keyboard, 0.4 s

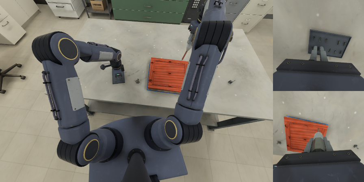R 361 453 592, 0 100 0, 99 0 14, 34. L -131 657 456, 0 100 0, -22 0 98, 10. Base. Camera 689, 0 89 45, 100 0 0

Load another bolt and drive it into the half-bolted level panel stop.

R> a4 f19 s4 x33
